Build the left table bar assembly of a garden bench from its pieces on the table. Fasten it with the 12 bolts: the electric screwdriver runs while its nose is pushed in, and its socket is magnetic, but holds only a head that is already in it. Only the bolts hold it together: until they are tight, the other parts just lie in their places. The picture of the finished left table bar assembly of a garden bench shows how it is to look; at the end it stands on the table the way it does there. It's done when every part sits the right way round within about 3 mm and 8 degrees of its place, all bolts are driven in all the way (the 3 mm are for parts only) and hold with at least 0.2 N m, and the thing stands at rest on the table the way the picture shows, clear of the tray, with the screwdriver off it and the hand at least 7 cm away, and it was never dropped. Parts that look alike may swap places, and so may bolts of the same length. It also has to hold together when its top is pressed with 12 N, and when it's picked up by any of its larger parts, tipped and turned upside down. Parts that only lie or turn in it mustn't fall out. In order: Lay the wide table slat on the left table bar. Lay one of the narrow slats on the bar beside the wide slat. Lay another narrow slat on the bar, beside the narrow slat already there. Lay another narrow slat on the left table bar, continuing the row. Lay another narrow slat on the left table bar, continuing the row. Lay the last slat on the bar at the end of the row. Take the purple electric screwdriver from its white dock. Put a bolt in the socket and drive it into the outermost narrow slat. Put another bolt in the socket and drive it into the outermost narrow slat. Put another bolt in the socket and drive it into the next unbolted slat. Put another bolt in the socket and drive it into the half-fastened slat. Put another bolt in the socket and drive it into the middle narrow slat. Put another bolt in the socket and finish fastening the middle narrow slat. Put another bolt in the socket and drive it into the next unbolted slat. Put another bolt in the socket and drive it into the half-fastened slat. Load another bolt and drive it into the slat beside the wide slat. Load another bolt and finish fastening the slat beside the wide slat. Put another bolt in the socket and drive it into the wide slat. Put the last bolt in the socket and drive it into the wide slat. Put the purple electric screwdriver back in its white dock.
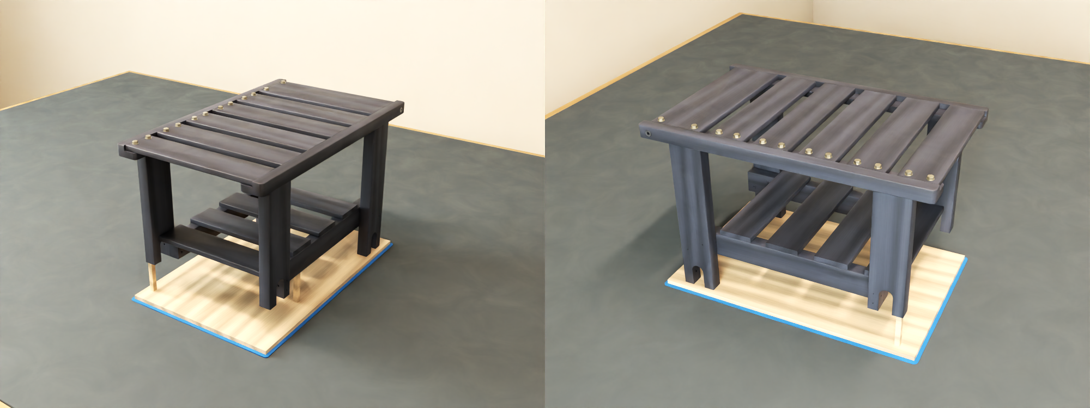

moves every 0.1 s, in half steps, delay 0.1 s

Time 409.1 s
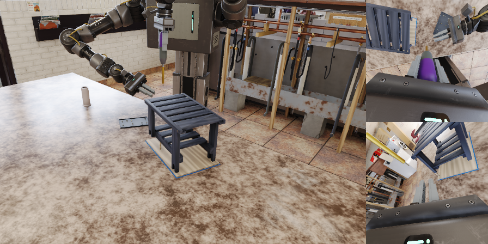C526 R470614555581534452442559444010e362563613 L485559548496600498459500591033e547472527

R482522494572532493500 L587486423
R480522494570534493500e500466470 L585490419e598506491
R478524496568536493500 L579498421
R478522496566540495500 L573504425
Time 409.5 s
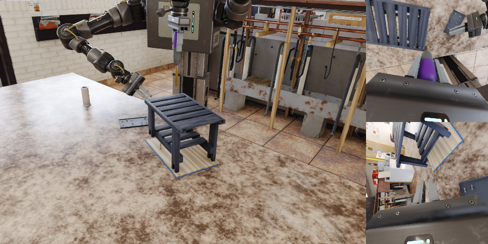C526 R466619554574552456439579491010e362557608 L501557532496600499459500591033e566473524

R482522496566544497500 L561514439
R482522496564546497500 L538522460
R482522496562548497500e516466454 L518522482
R480522496560552499500 L504514496
